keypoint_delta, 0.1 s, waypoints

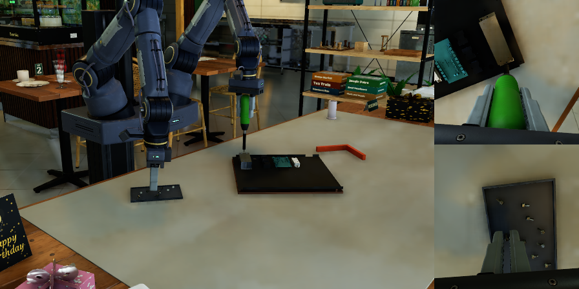R -179 507 1215, -8 100 0, -16 -1 99, 7. L 98 369 1524, -1 100 -1, -90 0 44, 31. Base. Camera 546, 0 30 95, 100 -1 0

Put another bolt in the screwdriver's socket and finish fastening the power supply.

R500508501498499493496499501 L499499500528501487472501514 B500500500
